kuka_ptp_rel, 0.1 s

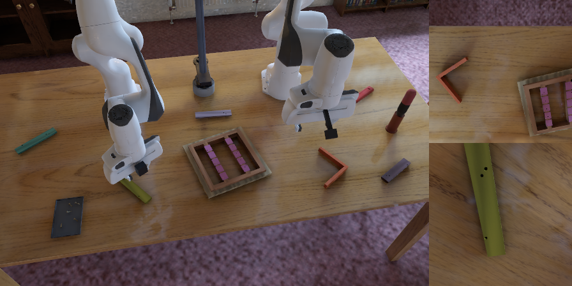R joints 8 7 -1 145 1 28 -24, 517 -299 131, -1 1 -100, -51 86 1, 50. L joints 7 0 5 115 0 65 12, 599 245 354, 0 0 -100, 0 -100 0, 80. Camera 1261 -161 1137, -63 11 -77, 16 99 0

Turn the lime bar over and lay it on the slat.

R: PTP_REL {A1 -0.90, A2 1.94, A3 0.06, A4 0.92, A5 -0.04, A6 -3.30, A7 -3.26}
